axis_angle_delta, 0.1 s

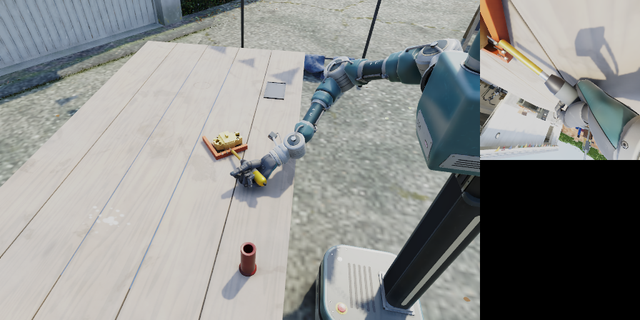R 586 -3 823, 81 52 27, 16 24 -96, 0, tips 10 47 121, 17 52 124, 6 39 72, -10 39 71, -22 38 69. Base. Camera 422 677 1538, 15 -71 -69, -98 -20 -1

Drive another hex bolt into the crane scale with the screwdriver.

position: -0.1 0.5 -0.5; rotation: -0.65 0.75 0.14 7.1; gripper: 0.0; thumb: 0.8 2.6 -1.4; index: 0.6 -2.7 -1.6; middle: 0.0 0.1 -0.3; ring: 0.0 0.1 -0.4; little: 0.2 0.1 -0.9
base: 0.0 0.0 0.0
